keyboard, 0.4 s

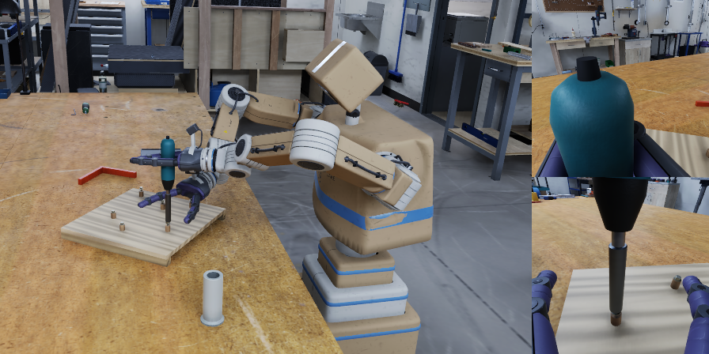R -222 594 1300, -52 20 -83, -85 0 53, 126, tips 0 -75 146, 0 74 147. L -274 461 1324, -99 5 15, 15 0 99, 0, tips 0 -22 143, 0 -30 157. Base. Camera 1440, 2 35 94, 100 -5 0

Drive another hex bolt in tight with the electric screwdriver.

L> f2 thumb 1 0 0 index -1 0 0
